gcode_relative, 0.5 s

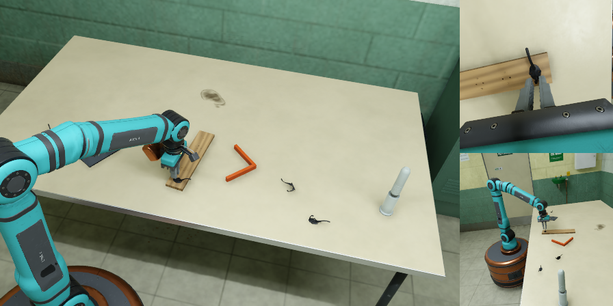R 574 -30 50, 1 1 -100, -96 -29 -1, 12. Base. Camera -185 -754 1199, 59 39 -71, 59 -80 5

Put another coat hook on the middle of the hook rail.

G91 G1 X0.3 Y1.1 Z9.4
